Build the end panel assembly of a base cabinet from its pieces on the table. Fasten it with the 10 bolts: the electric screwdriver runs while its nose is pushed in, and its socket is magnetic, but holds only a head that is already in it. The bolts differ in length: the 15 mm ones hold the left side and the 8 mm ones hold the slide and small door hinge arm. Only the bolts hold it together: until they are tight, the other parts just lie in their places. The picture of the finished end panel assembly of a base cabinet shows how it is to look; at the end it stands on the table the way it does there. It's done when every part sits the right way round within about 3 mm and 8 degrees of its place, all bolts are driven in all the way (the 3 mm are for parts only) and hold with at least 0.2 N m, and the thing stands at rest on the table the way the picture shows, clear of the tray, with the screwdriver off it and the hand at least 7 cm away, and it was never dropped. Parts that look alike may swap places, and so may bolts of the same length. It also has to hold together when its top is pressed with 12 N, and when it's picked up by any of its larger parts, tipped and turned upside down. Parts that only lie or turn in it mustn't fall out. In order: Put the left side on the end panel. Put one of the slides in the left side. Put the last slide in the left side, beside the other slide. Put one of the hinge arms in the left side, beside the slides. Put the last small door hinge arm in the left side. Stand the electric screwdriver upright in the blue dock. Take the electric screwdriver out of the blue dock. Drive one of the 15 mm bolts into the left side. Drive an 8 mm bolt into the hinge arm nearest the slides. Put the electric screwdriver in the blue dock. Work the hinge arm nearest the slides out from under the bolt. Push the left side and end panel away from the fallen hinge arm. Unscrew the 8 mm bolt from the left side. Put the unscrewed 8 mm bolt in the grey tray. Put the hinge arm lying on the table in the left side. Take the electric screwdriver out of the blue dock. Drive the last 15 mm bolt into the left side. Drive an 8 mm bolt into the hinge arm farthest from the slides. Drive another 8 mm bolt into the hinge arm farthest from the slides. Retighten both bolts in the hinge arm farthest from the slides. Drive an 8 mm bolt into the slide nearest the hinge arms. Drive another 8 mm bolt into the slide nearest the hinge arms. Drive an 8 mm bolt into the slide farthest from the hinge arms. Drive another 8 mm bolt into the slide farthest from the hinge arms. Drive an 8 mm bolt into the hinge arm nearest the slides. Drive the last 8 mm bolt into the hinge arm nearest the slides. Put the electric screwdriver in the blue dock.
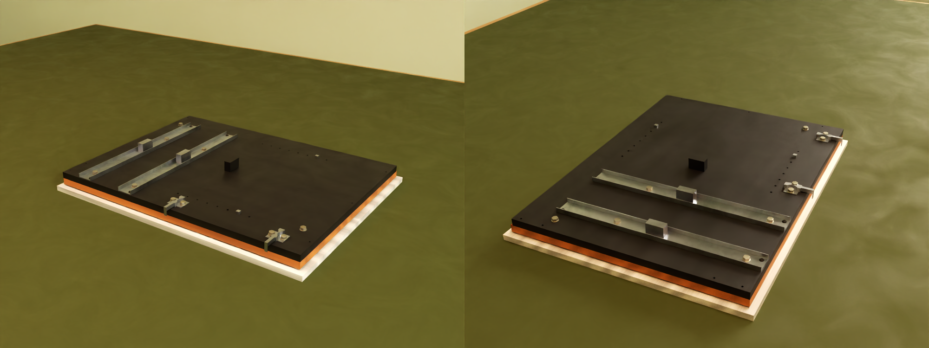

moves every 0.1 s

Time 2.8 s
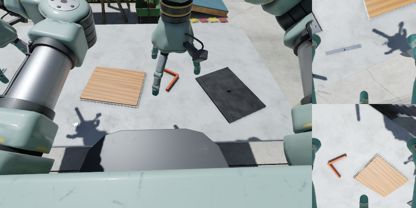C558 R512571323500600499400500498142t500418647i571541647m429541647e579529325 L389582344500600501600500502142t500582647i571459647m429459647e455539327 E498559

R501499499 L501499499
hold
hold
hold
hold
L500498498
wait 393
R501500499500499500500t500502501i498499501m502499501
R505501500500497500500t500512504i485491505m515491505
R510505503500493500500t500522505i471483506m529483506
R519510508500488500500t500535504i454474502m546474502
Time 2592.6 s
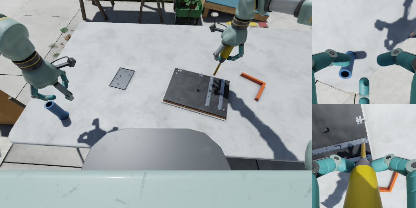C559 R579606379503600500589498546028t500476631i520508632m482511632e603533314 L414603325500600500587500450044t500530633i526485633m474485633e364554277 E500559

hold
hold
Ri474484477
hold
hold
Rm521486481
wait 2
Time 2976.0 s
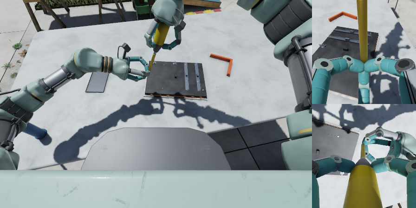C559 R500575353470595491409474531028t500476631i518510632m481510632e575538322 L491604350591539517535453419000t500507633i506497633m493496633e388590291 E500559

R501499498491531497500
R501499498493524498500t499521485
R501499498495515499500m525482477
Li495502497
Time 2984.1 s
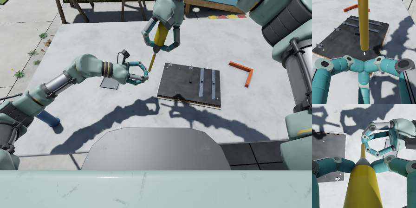C559 R503575355470595491420480557028t500476631i518510632m481510632e577539326 L493609352591539516534453419000t500507633i506497633m493496633e390593291 E500559

Rt499521485 B506495545
Rt499521485 B507495543
Rt499521485 B505497529
Rt499521485
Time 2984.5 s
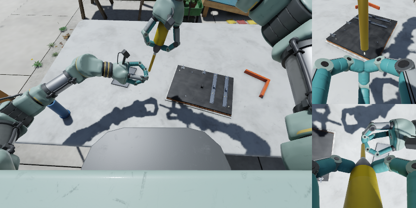C557 R500574358470595491421480557028t500477631i518510632m481510632e574539328 L490609355591539515534453419000t500507633i506497633m493496633e387592295 E500559

Rt499521485
Rt499521485
Rt499521485
Rt499521485
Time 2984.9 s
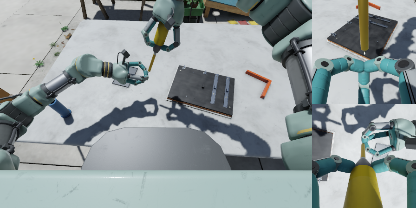C557 R500574358470595491421480557028t500476631i518510632m481510632e575539327 L490609355591539515534453419000t500507633i506497633m493496633e387592296 E500559

Rt499521485
Rt499521485
Rt499521485
Rt499521485m525483476
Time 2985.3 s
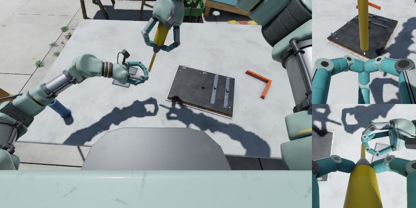C557 R500574358470595491421480557028t500476631i518510632m481510632e575539327 L490609355591539515534453419000t500507633i506497633m493496633e388592296 E500559

Rt499521485
Rt499521485
Rt499521485
Rt499521485
Rt499521485
Rt499521485
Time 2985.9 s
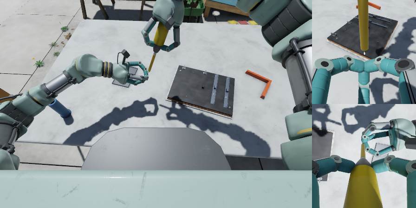C557 R500574358470595491421480557028t500477631i518510632m481510632e575539327 L490609355591539515534453419000t500507633i506497633m493496633e388592296 E500559

Rt499521485
Rt499521485
Rt499521485
Rt499521485
Rt499521485
Rt499521485
Rt499521485
Rt499521485
Rt499521485
Rt499521485
Rt499521485
Rt499521485
Rt499521485
Rt499521485
Rt499521485
Rt499521485
Rt499521485
Rt499521485
Rt499521485
Rt499521485
Rt499521485
Rt499521485
Rt499521485
Rt499521485
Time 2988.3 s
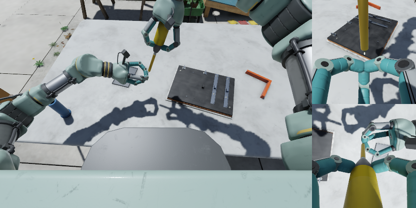C557 R500574358470595491421480557028t500477631i518510632m481510632e575539327 L490609355591539515534453419000t500507633i506497633m493496633e388592296 E500559

Rt499521485
Rt499521485
Rt499521485
Rt499521485
Rt499521485
Rt499521485
Rt499521485
Rt499521485
Rt499521485
Rt499521485
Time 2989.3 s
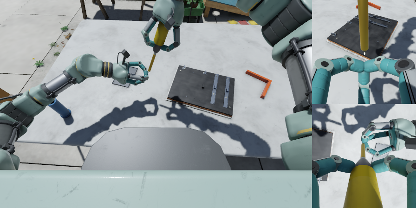C557 R500574358470595491421480557028t500477631i518510632m481510632e575539327 L490609355591539515534453419000t500507633i506497633m493496633e388592296 E500559

Rt499521485
Rt499521485
Rt499521485
Rt499521485
Rt499521485
Rt499521485
Rt499521485
Rt499521485
Rt499521485
Rt499521485
Rt499521485
Rt499521485
Rt499521485
hold
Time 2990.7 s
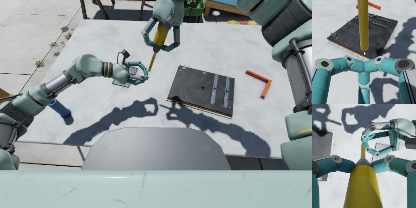C557 R500574358470595491421480557028t500477631i518510632m481510632e575539327 L490609355591539515534453419000t500507633i506497633m493496633e388592296 E500559

hold
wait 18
Rm525482475
hold
Rt499521486
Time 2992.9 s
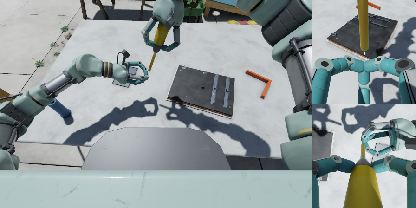C557 R500574358470595491421480557028t500476631i518510632m481510632e575539327 L490609355591539515534453419000t500507633i506497633m493496633e388592296 E500559

Rt499520486m525483476
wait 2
Rt499521485m526482475
Rt499521485
hold
Rt499520486m525483476
Rt499520486
Rt499521486
Rt499521485m526482475
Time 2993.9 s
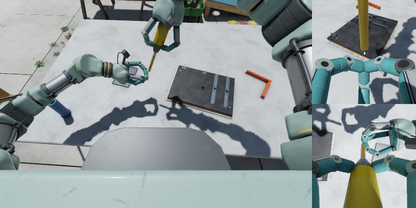C557 R500574358470595491421480557028t500476631i518510632m481510632e575539327 L490609355591539515534453419000t500507633i506497633m493496633e388592296 E500559

hold
Rt499521486
Rt499520486m525483476
Rt499520486
Rt499521486 L499498498t500493495i491505493m511506492
Rt499521486m526482475 L496498498t500486488i482510483m519511482
R502498499t499521486 L490497497t500485487i481510481m521512480
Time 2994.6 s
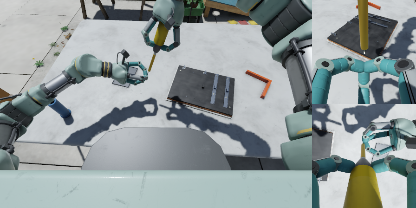C557 R500574358470595491421480557028t500476631i518510632m481510632e575539327 L489609355591539515534453419000t500506632i505498632m494496633e387592296 E500559

R503498500500499500500t499521486 L483495496t500480482i476513472m525515471
R508500502501497499500m525483475 L474493493499500502500t500483485i478511477m522513476
R514504504503493499500 L464491489498499505500t500490492i486507488m514509487
R526508509505488498500 L455489485496498510500t500506499i503497498m497499498
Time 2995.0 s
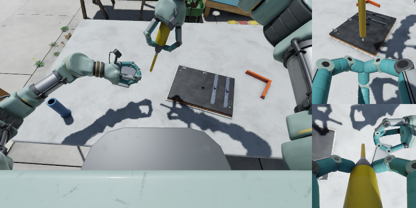C557 R502575359470595491419480555028t500476631i518510632m481510632e576539327 L483608354590540515535453419000t500505632i505498632m495496632e383590293 E500559

R538511513506483497500t499521485 L449488481493497515500t500508501i506496501m494497500
R549513518507478495500t499521485 L446487478491497520500t500509501i508494501m493496500
R557515521508474494500 L444486476489496524500t500507501m494496501
R562517524509471494500t499521486 L442486475488494528500t500508500i507495501m493496501
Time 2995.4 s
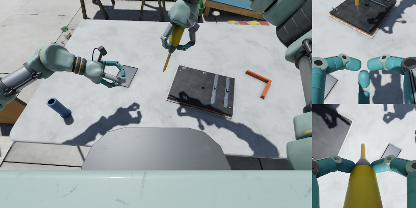C557 R517580365477597492407481533028t500476631i518510632m481510632e582537325 L465605347579560514547454425013t500515633i512493633m488493632e372578287 E500559

R565518525509469493500t499521486 L441487474487493530500t500505500i505497500
R567519525508469493500t499521486 L440488473487492531500t500507500i507496500m493496500
R568519524507468493500t499521486 L439490474488492532500t500504500i504498500m496498500
R569519524507468493500t499521486 L438490473488491532500t500507500i506496500m494496500
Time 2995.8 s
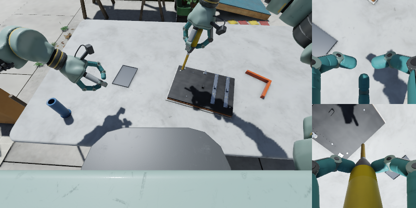C557 R537586373486599494401486500028t500476631i518510632m481510632e589536322 L445602340555583510567464435027t500522632i519489633m481489633e365563283 E500559

R568520525506468493500t499521486 L438490473489491532500t500504500i504498500m496498500
R567520525506469492500t499521486m526482475 L440489473490491532500t500507500i507496500m494496500
R565519524505470492500t499521486 L442489475491491532500m495497500
R558519521504473493500t499521486 L448490477492491529500
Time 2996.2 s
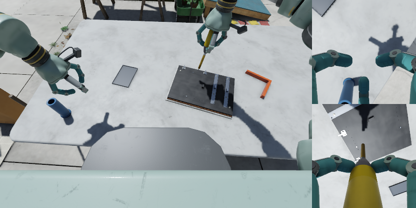C557 R557593381494600496406493468028t500476631i519510632m481510632e593536320 L426600332525597505581482445042t500529632i525485633m475485633e362554280 E500559

R548520519503477494500t499521486m525482475 L455491480493492526500m498499500
R536520514502482495500t499521486 L465493484495494520500
R524519509502488497500t499521486 L475495489496496515500
R513515505501493498500t499521486 L484497493498497510500
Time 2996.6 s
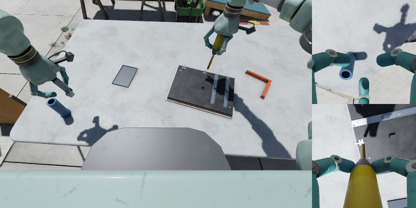C557 R567599385499600498413498451028t500476631i518510632m481510632e594538320 L415599328505600501587496451044t500530632i526485633m474485633e361549279 E500559

R506511501501496499500t499521486
R502506499t499521486 L497498497
R501502498t499521486
Rt499521486
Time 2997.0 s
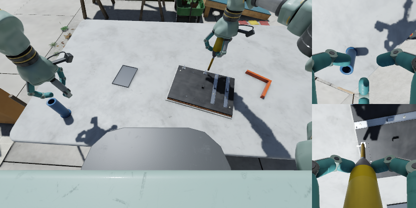C557 R569602386500600498414499448028t500476631i518510632m481510632e594540320 L413598327500600500588500452044t500530632i526485633m474485633e361548279 E500559

Rt499521486
Rt499521486
Rt499521486
Rt499521486
Rt499521486
Rt499521486
Rt499521486
Rt499521486
Rt499521486
Rt499521486
Rt499521486
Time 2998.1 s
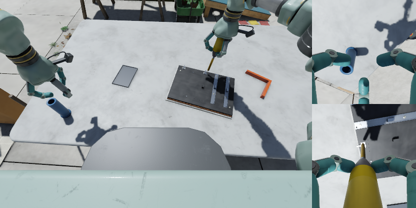C557 R569603386500600499414499448028t500476631i518510632m481510632e594540320 L413598327500600500588500452044t500530632i526485633m474485633e361548279 E500559

Rt499521486
Rt499521486
Rt499521486
Rt499521486
Rt499521486
Rt499521486
Rt499521486
Rt499521486
Rt499521486
Rt499521486
Rt499521486
Rt499521486
Rt499521486
Rt499521486
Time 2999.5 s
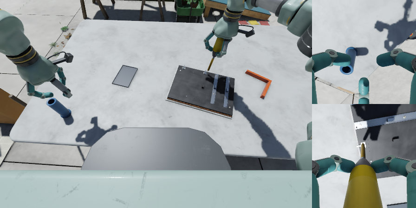C557 R569603386500600499414499448028t500476631i518510632m481510632e594540320 L413598327500600500588500452044t500530632i526485633m474485633e361548279 E500559

Rt499521486
Rt499521486
Rt499521486
Rt499521486
Rt499521486
Rt499521486
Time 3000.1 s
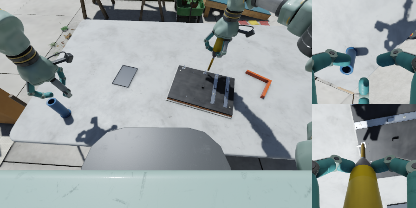C557 R569603386500600499414499448028t500476631i518510632m481510632e594540320 L413598327500600500588500452044t500530632i526485633m474485633e361548279 E500559

Rt499521486
Rt499521486
Rt499521486
Rt499521486
Rt499521486
Rt499521486
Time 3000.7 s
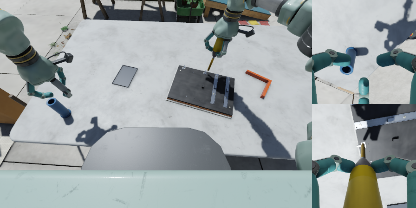C557 R569603386500600499414499448028t500476631i518510632m481510632e594540320 L413598327500600500588500452044t500530632i526485633m474485633e361548279 E500559

Rt499521486
Rt499521486
Rt499521486
Rt499521486
Rt499521486
Rt499521486
Rt499521486
Rt499521486
Rt499521486
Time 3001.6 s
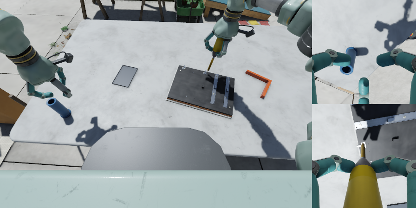C557 R569603386500600499414499448028t500476631i518510632m481510632e594540320 L413598327500600500588500452044t500530632i526485633m474485633e361548279 E500559

Rt499521486
Rt499521486
Rt499521486
Rt499521486
Rt499521486
Rt499521486
Rt499521486
Rt499521486
Rt499521486
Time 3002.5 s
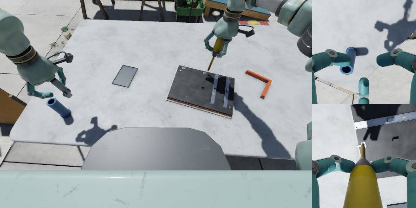C557 R569603386500600499414499448028t500476631i518510632m481510632e594540320 L413598327500600500588500452044t500530632i526485633m474485633e361548279 E500559

Rt499521486
Rt499521486
Rt499521486i479489484
Rt499521486
Rt499521486
Rt499521486
Rt499521486
Rt499521486
Rt499521486
Rt499521486
Rt499521486
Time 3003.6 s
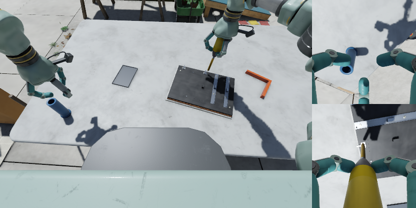C557 R569603386500600499414499448028t500476631i518510632m481510632e594540320 L413598327500600500588500452044t500530632i526485633m474485633e361548279 E500559

Rt499521486
Rt499521486
Rt499521486
Rt499521486
Rt499521486
Rt499521486
Rt499521486
Rt499521486
Rt499521486
Rt499521486
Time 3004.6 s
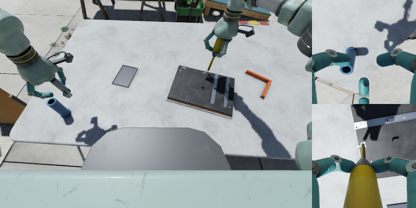C557 R569603386500600499414499448028t500476631i518510632m481510632e594540320 L413598327500600500588500452044t500530632i526485633m474485633e361548279 E500559

Rt499521486
Rt499521486
Rt499521486
Rt499521486
Rt499521486
Rt499521486
Rt499521486
Rt499521486
Rt499521486
Rt499521486
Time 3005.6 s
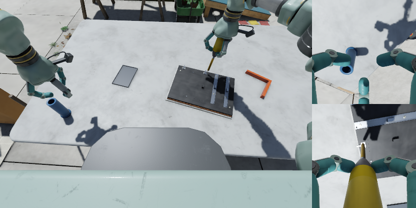C557 R569603386500600499414499448028t500476631i518510632m481510632e594540320 L413598327500600500588500452044t500530632i526485633m474485633e361548279 E500559

Rt499521486
Rt499521486
Rt499521486
Rt499521486
Rt499521486
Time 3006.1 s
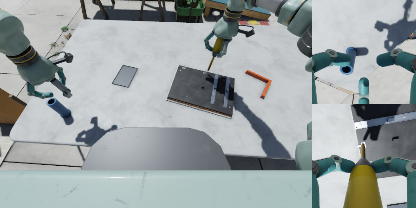C557 R569603386500600499414499448028t500476631i518510632m481510632e594540320 L413598327500600500588500452044t500530632i526485633m474485633e361548279 E500559

Rt499521486
Rt499521486
Rt499521486
Rt499521486
Rt499521486
Rt499521486
Rt499521486
Rt499521486
Rt499521486
Rt499521486
Rt499521486
